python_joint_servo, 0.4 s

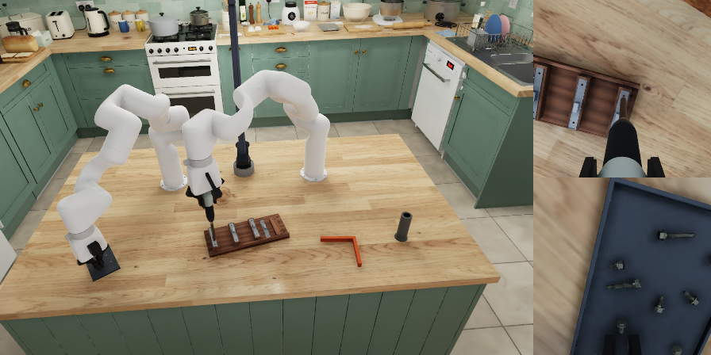R joints 15 34 -40 113 33 44 89, 553 -526 38, 1 1 -100, -73 68 0, 8. L joints 54 33 -13 67 7 81 70, 503 -114 257, 0 1 -100, 49 -87 -1, 34. Camera 1444 44 1028, -80 4 -60, 7 100 -3
right.servo_j([0.262, 0.595, -0.693, 1.979, 0.571, 0.762, 1.550])
right.gripper.move(0.008)
left.servo_j([0.939, 0.584, -0.234, 1.164, 0.121, 1.419, 1.230])
left.gripper.move(0.034)

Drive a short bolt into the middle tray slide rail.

right.gripper.move(0.009)
left.servo_j([0.939, 0.586, -0.233, 1.177, 0.121, 1.405, 1.229])
left.gripper.move(0.000)
